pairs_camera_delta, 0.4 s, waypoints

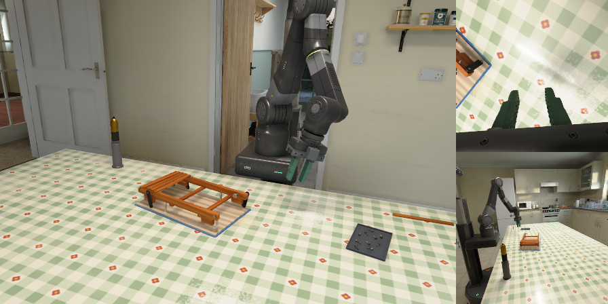R 213 79 1027, -29 91 31, 92 18 34, 36. Base. Camera 504, 3 -95 -31

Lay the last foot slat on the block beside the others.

position x=+162 y=+25 z=-13 rotation rx=+3.0 ry=-19.3 rz=-12.4 | base forward=+0 left=+0 turn_left=+0.0
